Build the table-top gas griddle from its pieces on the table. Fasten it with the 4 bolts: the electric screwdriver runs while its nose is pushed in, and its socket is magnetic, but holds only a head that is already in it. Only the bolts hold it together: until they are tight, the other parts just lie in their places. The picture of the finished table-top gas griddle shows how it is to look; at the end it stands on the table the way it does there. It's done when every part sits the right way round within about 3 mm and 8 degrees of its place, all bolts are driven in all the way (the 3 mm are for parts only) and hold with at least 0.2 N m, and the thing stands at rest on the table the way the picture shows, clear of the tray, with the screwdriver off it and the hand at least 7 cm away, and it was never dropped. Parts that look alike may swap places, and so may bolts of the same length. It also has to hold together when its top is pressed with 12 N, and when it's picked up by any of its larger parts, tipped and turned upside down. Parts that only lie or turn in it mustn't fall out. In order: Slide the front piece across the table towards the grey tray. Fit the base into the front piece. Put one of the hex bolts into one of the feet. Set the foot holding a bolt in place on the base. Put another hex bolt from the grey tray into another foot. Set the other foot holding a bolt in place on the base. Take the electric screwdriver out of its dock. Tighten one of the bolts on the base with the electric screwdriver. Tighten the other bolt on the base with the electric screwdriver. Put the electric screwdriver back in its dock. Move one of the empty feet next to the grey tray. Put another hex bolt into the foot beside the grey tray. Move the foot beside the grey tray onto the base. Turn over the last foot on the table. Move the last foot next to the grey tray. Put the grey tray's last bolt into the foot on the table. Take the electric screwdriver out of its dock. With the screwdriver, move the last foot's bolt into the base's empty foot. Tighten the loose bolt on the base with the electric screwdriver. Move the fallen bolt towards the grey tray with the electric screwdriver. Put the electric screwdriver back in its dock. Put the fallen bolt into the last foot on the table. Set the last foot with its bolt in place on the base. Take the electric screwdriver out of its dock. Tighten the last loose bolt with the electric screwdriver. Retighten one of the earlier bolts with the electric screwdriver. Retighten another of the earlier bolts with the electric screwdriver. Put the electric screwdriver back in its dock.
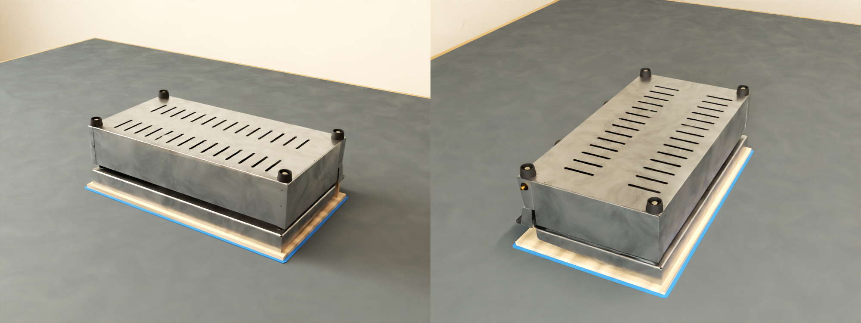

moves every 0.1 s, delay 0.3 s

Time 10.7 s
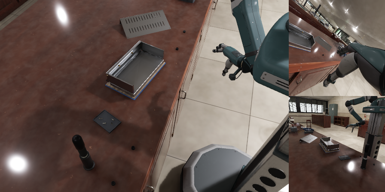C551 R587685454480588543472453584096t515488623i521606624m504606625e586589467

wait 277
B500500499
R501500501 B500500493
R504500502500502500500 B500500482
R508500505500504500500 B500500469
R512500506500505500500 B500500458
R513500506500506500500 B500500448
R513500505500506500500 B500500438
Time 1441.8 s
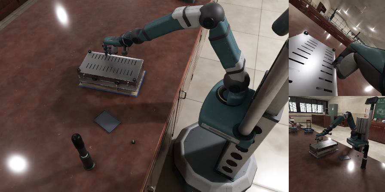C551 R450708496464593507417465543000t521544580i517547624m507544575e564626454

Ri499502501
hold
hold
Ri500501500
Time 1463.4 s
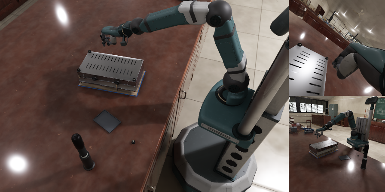C551 R449693496461592508418461543000t521544580i518548625m507544575e570623452

hold
hold
hold
hold
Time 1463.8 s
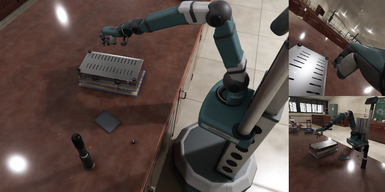C551 R449693496461592508418461543000t521544580i518548625m507544575e570623452

hold
hold
hold
Rt499500501i499502500
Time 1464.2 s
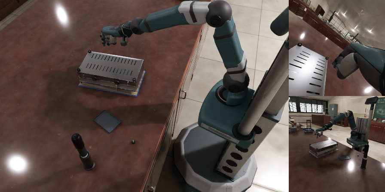C551 R449693496461592508418461543000t521544580i518548625m507544575e570623452

Rt499500513i498513503
Rt497486535i497534504
Rt495458542i497549501
Rt496447527i500545496
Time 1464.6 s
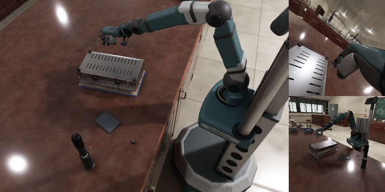C551 R449693496461592508418461543000t521544583i517550625m507544575e570623452

Rt498461509i501529495
Rt499481499
Rt499492498
hold
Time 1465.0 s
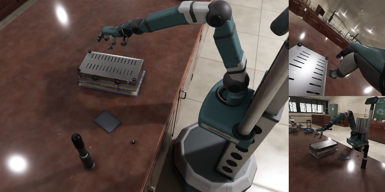C551 R449693496461592508418461543061t516495625i515599626m507544575e570623452

hold
hold
hold
hold
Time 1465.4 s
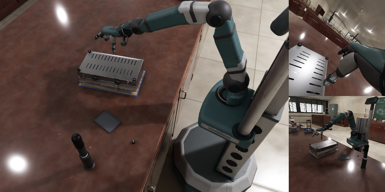C551 R449693496461592508418461543072t515488623i515605624m507544575e570623452

hold
hold
Rt500503501i500497501
R503502493500499499500t500512501i500488501
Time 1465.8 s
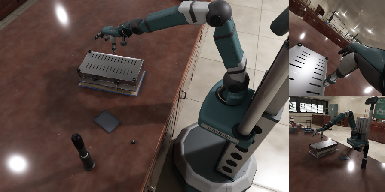C551 R449693496461592508418461543072t515488623i515605624m507544575e570623452

R506504483500497498500t500511501i500488501
R510506470500495497500t500511500i500488497
R512508459499493496500t500509495i499489488
R514509453499492495500t500511489i500487483
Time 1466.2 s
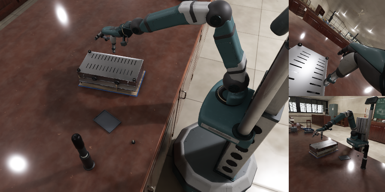C551 R450693494462592508418462542060t515495625i515596626m507544575e571622451

R514510451499491494500t501512483i501490486
R514510450499491495500t501510487i502490494
R515510449500491495500t501513493i501490499
R516509449500490494500t501510498i501495500
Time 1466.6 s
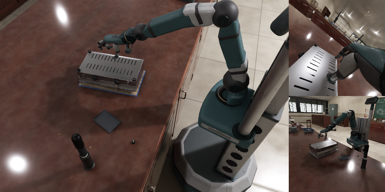C551 R455697478466594504412467534036t515510617i515578611m507544575e577619446

R515508450500490494500t500502499i500499499
R515509450500490495500t500505498i501494497m500500498
R516511450500490495500t500511495i502487494m500500497
R516513449500489494500t502520492i504481491m500500497
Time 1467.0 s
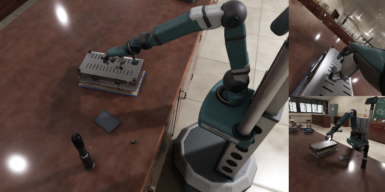C551 R463701455474597500405475520018t517523607i517569608m507544575e582617441

R515514449500489494500t502515495i502487495m500500497
R514516450501489495500t500492504i497511506m500500502
R514518450501489495500i497515507
R513520450501488495500
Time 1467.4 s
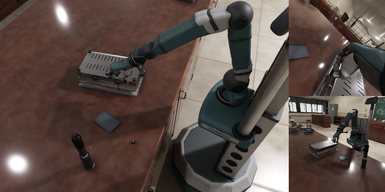C551 R469705438480598498402481507000t518538601i521553600m507544572e584616438

R513520451501488495500i499504501
R514519451501489496500
R515519450501489496500
R515520450501488495500
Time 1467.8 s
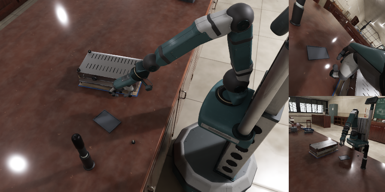C551 R475713418488599497401488491013t517527606i518567607m507544574e582617434

R515520450502488495500
R515519452502489496500
R514516455501489497500
R511513464501492497500
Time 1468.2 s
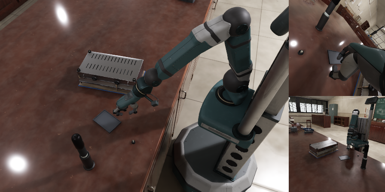C551 R481721399495600498404494474014t517526606i517567607m507544574e578619429

R508510474501494498500
R504506484500497499500
hold
hold
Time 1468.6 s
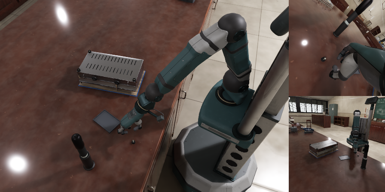C551 R486728383500600500408500460014t517526606i517567607m507544574e575621424

hold
hold
hold
hold
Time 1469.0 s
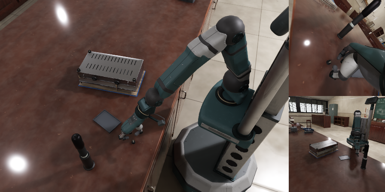C551 R486729381500600500409500460014t517526606i517567607m507544574e574621424

hold
hold
hold
hold
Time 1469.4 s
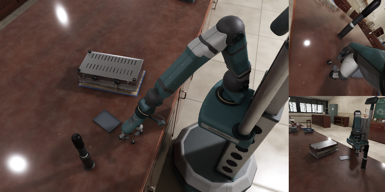C551 R486729381500600500409500460014t517526606i517567607m507544574e574621424

hold
hold
hold
hold
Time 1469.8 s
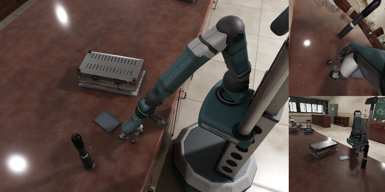C551 R486729381500600500409500460014t517526606i517567607m507544574e574621424

R501501498500499500500
R503506494500498500500
R504510491
R503512493500499500500
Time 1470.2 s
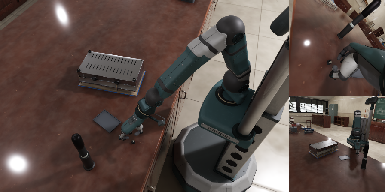C551 R486729381500600500409500459014t517526606i517567607m507544574e574621424

R502512496500499500500
R501512498
R500509499
hold
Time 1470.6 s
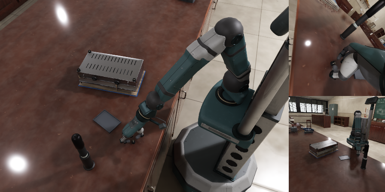C551 R488733378500600500410500457014t517526606i517567607m507544574e572622422

R500501500
hold
Ri500501501
hold
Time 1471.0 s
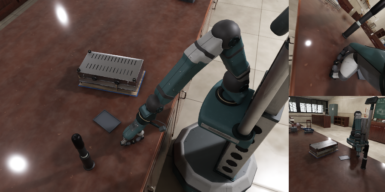C551 R488736378500600500410500457014t517526606i517567607m507544574e570623421

hold
hold
hold
hold
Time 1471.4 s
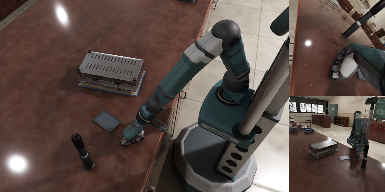C551 R488736378500600500410500457014t517526606i517567607m507544574e570623421

hold
hold
Ri499502501
hold
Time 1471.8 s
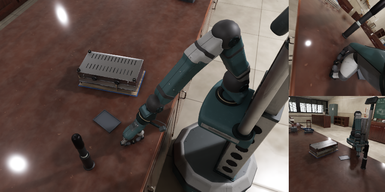C551 R488736378500600500410500457014t517526606i517567607m507544574e570623421

hold
Rt500505500i500496501
hold
Ri500495500
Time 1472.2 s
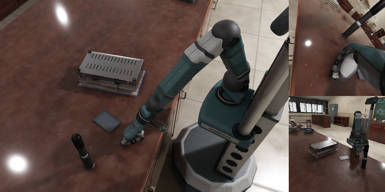C551 R488736378500600500410500457014t517526606i517567607m507544574e570623421

Rt500502500i500495500
Ri500495500
Rt500502500i500495500
Rt500503500i500495500
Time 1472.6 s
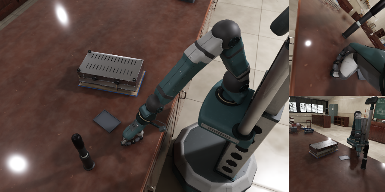C551 R488736377500600500410500457008t517531606i518563608m507544574e570623421

R500500500t500500499i500499500
Rt500501499i500499499m500500498
Rm500500497
Rt501503499i501497499m500500497
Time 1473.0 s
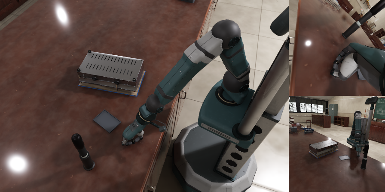C551 R488736377500600500410500457005t517532607i518559608m507544574e570623421

Rm500500497
Rt500502499m500500497
Ri500497499
hold
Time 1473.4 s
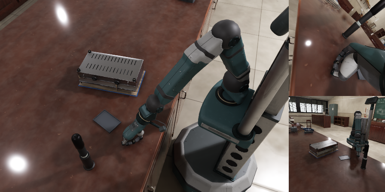C551 R488736378500600500410500457004t518532606i519559608m507544570e570623421

hold
R500500501t500501499
R500497501
R500495500
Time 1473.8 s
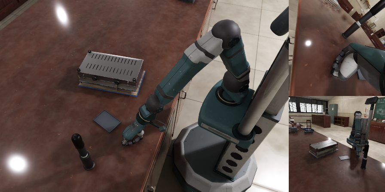C551 R488736377500600500410500457004t518532606i518559608m507544568e571623421

R500494500m500500501
R500493500
R500489500
R500486502
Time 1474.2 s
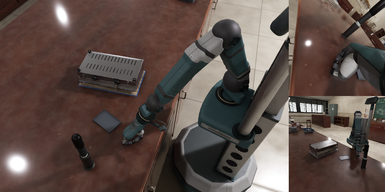C551 R488734378500600500410500457004t518532606i518559608m507544568e571623421

R501485508500502500500
R501485516500503500500
R501487523500504500500
R501489527500505500500
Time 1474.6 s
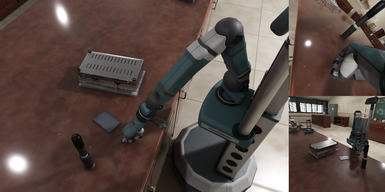C551 R488729379500600500409500458004t518532606i518559608m507544569e575621423

R502490529500506499500m500500501
R502489530500506499500
R501490530500506500500
R501490530500506500500
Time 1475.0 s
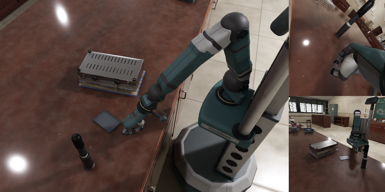C551 R488724389500600500406500465004t518532606i518559608m507544569e580618428

R501490529500506500500
R502490529500506500500
R502490529500506500500
R502490529501506500500
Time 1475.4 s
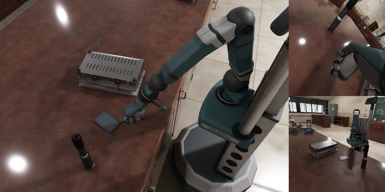C551 R489720399500600500404500472004t518532606i518559608m507544570e585616432

R503490530501506499500
R503489530500507500500
R502489530500507500500
R502489531500507500500
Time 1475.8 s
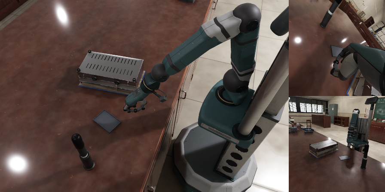C551 R490716412500600500402500481004t518532606i518559608m507544570e591615435

R502489531501507500500
R502489531501507500500
R501491530501507500500
R501491531500507499500
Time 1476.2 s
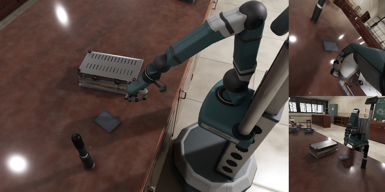C551 R491711423500600500400500492004t518532606i518559608m507544570e596614437

R502491531500507499500
R502490531500507500500
R501490532501507500500
R501491532501507500500
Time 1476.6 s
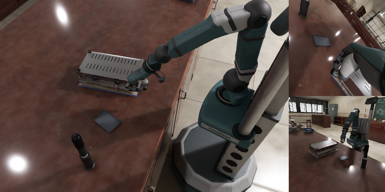C551 R492708434501600500400501501004t518532606i518559608m507544570e599614438

R502493532500508500500
R504494532500508500500
R504494532501507500500
R503495532501507500500
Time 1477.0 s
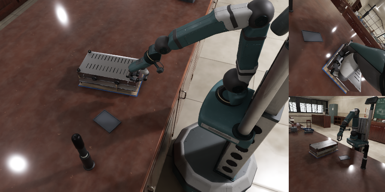C551 R492704447500600500401500512004t518532606i518559608m507544570e601614438

R503497532500508500500
R502498532500508500500
R503499532501507500500
R503500532501507500500
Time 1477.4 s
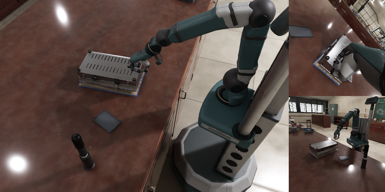C551 R494702460500600500403500523004t518532606i518559608m507544570e601614438

R503501533500507500500
R503501533500507500500
R503501533501507500500
R503502529501506500500
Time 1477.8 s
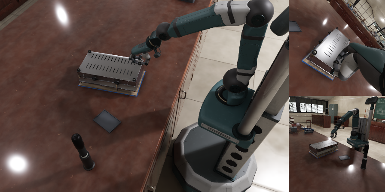C551 R494701471500600500405500532004t518532606i518559608m507544570e599614440

R502507522500505500500
R502511514500503500500
R502512507
R501510503
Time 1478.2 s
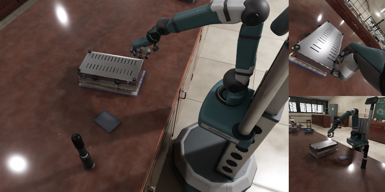C551 R495702482500600500409500540004t518532606i518559608m507544570e596614442

R500506501
hold
hold
hold
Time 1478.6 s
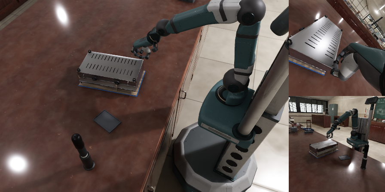C551 R495707485501600500409501542004t518532606i518559608m507544570e594615443

hold
hold
hold
hold
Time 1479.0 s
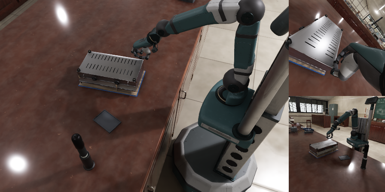C551 R495707485500600500409500542004t518532606i518559608m507544570e594615443

hold
hold
hold
hold
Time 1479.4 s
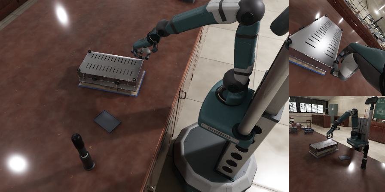C551 R495707485500600500409500542004t518532606i518559608m507544570e594615443

hold
hold
hold
hold
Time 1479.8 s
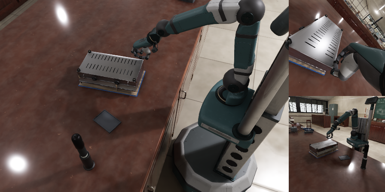C551 R495707485500600500409500542004t518532606i518559608m507544570e594615443

hold
hold
R500502500
R500504499
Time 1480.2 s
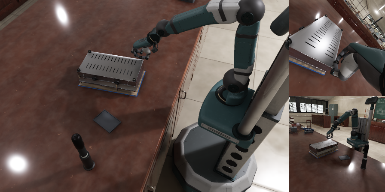C551 R495707485500600500409500542004t518532606i518559608m507544570e594615443

R500506499
R500506499
R500505500
R500504500
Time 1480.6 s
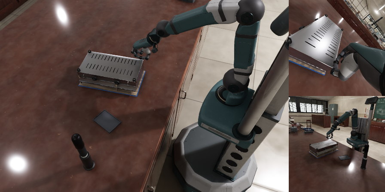C551 R495708485500600500409500542004t518532606i518559608m507544570e594615443

R500503501
R501503501
R502502501
R502501501500501500500
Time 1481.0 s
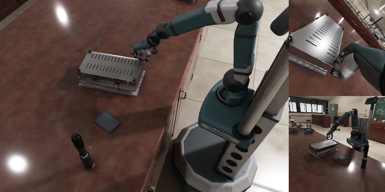C551 R495710485500600500409500542004t518532606i518559608m507544570e593615443

R502501501
hold
Rt499500500
hold
